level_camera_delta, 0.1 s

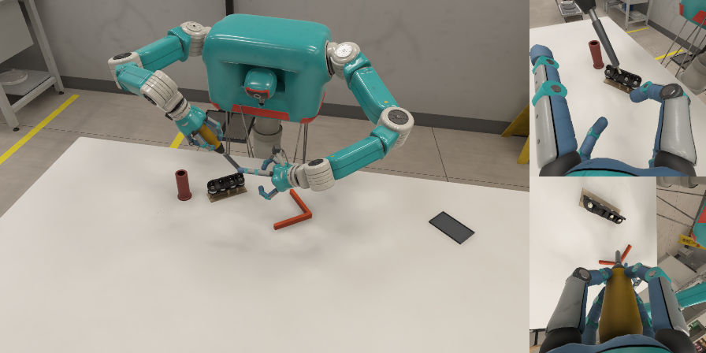R -138 624 895, 54 83 15, 83 -55 6, 28, tips 0 -19 123, 21 0 122, 0 23 122, -21 0 122. L 4 734 868, -71 50 51, 12 -62 78, 45, tips 0 30 112, 95 0 109, 0 -29 112, -96 0 109. Base. Camera 1649, 1 64 77, 100 -2 0

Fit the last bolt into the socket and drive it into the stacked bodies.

R498502503495483502485t501525485i465496475m503466478r533495477 L495505502518486480511t500505503i501500499m500493505r499500500 B500500500
